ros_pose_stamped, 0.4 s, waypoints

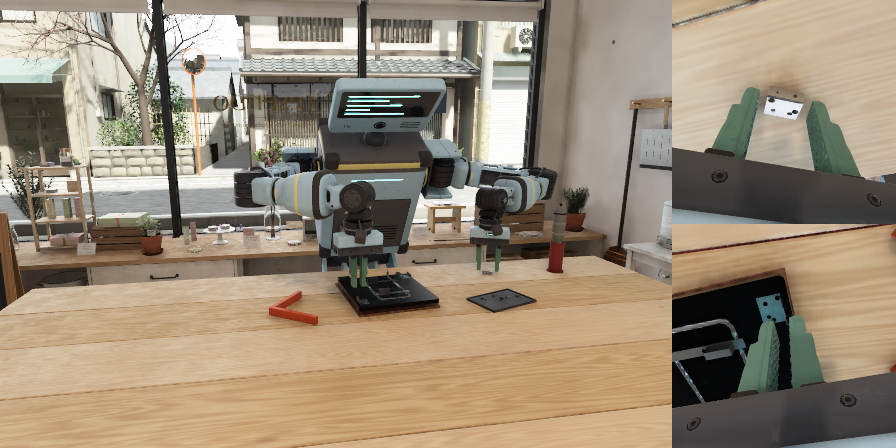R 568 -142 839, 0 1 -100, 10 -99 -1, 11. L 357 304 785, 1 0 -100, -46 -89 0, 41. Base. Camera 1575 -345 1201, -97 14 -21, 15 99 -1
right_pose: {position: {x: 0.5675, y: -0.1417, z: 0.8391}, orientation: {x: -0.999, y: -0.052, z: 0.002, w: 0.003}}
right_gripper: {position: 0.0110}
left_pose: {position: {x: 0.3568, y: 0.3043, z: 0.7848}, orientation: {x: -0.972, y: 0.236, z: -0.004, w: 0.001}}
left_gripper: {position: 0.0405}
base: {forward: 0.0000, left: 0.0000, turn_left: 0.000}

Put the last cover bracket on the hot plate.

left_pose: {position: {x: 0.3564, y: 0.3043, z: 0.7761}, orientation: {x: -0.972, y: 0.236, z: -0.005, w: 0.001}}
